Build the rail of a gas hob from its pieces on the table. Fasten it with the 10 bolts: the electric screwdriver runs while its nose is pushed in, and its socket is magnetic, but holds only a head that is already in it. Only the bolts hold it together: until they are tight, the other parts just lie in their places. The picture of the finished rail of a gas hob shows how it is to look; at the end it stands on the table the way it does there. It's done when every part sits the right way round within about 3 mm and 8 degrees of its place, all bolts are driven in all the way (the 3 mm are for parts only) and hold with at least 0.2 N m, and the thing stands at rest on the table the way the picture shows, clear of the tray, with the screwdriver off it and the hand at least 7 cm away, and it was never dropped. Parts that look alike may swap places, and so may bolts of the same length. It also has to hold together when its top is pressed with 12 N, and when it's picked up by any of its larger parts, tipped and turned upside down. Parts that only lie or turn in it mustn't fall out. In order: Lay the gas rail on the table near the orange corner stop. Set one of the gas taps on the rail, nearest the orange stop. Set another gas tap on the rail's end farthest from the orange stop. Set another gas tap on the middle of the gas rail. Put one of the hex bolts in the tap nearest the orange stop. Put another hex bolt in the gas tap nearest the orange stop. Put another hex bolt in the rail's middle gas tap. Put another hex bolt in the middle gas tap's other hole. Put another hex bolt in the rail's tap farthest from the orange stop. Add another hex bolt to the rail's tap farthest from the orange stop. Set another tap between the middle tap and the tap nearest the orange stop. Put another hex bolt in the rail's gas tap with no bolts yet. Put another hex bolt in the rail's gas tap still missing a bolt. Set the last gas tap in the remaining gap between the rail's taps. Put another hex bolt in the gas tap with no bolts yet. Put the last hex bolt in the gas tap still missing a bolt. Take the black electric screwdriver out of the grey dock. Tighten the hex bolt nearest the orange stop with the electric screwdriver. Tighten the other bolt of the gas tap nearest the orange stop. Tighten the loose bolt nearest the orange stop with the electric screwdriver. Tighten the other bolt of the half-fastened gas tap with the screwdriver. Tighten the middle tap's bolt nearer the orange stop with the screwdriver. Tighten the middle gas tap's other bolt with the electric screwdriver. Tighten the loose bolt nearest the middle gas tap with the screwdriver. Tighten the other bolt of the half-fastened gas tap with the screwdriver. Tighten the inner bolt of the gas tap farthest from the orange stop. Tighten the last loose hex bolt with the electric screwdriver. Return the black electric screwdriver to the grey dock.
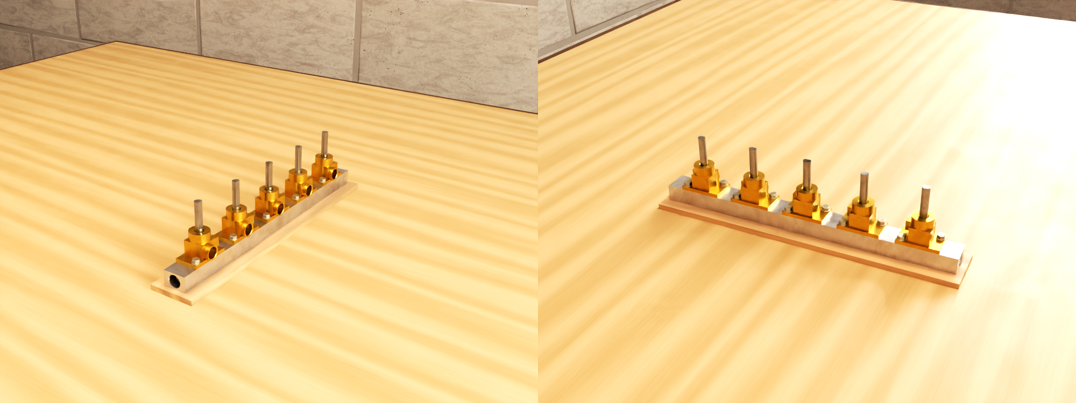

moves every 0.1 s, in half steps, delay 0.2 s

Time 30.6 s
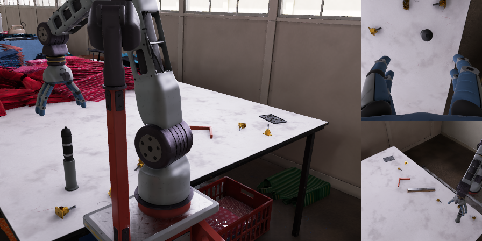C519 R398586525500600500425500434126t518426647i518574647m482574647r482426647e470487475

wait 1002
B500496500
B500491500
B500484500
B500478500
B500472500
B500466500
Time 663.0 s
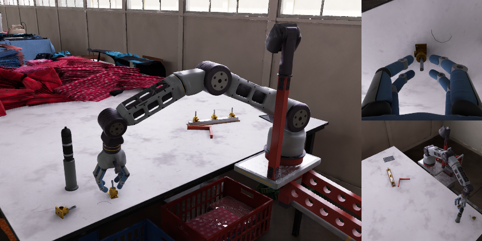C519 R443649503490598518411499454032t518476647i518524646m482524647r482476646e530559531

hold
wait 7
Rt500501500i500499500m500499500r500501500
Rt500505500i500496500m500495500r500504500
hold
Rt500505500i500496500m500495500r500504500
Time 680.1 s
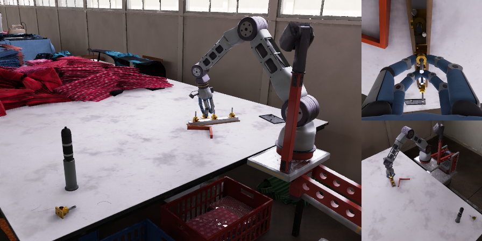C519 R542641692521597509464500593016t518484647i518516646m482505646r482494646e583523635

hold
hold
hold
hold
hold
hold
hold
hold
hold
hold
hold
hold
hold
hold
hold
hold
hold
hold
hold
hold
Ri500487495
hold
hold
hold
hold
hold
hold
hold
hold
hold
hold
hold
hold
Rt500510496
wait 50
R500504498
R498508498
R498510498
R498510500500498500500
hold
hold
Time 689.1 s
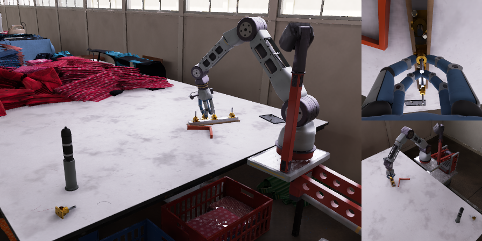C519 R542643692521597509464500593016t518484646i518516646m482505646r482494646e583523635

hold
hold
hold
hold
hold
R500500498
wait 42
R500500500
R502502500
hold
hold
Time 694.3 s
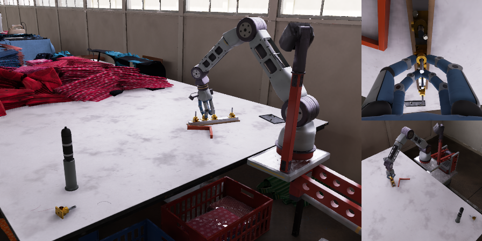C519 R542643691521597509463500593016t518484646i518516646m482505646r482494646e582523636

hold
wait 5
R500500500
R500504500
R500506500
hold
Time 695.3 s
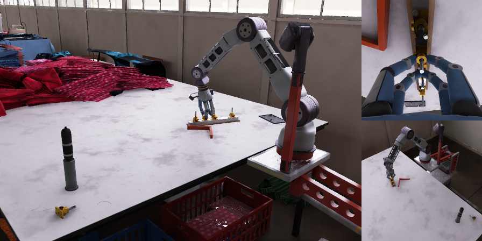C519 R542644691521597509463500593016t518484646i518516646m482505646r482494646e582523636

hold
hold
hold
Rt500507498i500490497m500490496r500509496
Rt500503500i500496499m500496499r500504499
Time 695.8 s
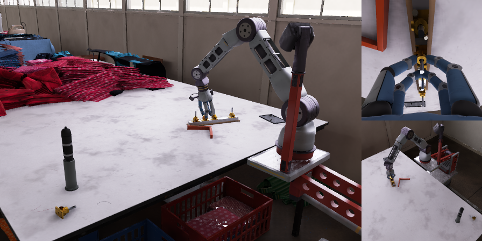C519 R542644692521597509463500593013t518486646i518515646m482504646r482495646e582524636

R500502500t500499500i500501500m500501500r500499500
hold
Rt500499499m500501499
Rt500499500i500501500r500499500
Rt500497500i500503500m500502500r500498500
Rt500492500i500507500m500508500r500492500
Rt500490500i500507500m500512500r500488500
Rt500494500i500504500m500513500r500488500
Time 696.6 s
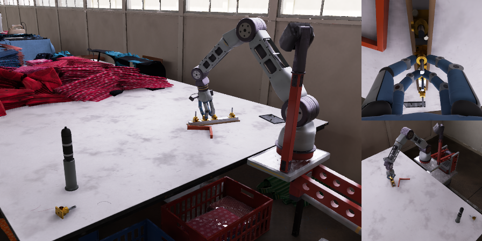C519 R542645691521597509463500593019t518483646i518518646m482506646r482492646e582524636

Rt500499500i500501500
Rt500503500i500498500
hold
Rt500503500
hold
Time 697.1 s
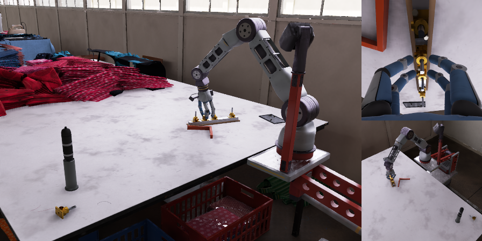C519 R542645691521597509463500593029t518477646i518522646m482520646r482479646e582524636

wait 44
R500494500
R500484500
R500468500
R500454500
R500446500
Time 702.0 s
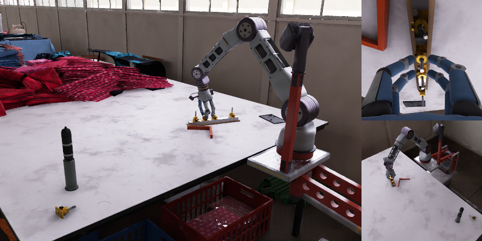C519 R542643692521597509463500593026t518479646i518521646m482520646r482479646e583523635

R500450498
R498464498
R498482500
hold
hold
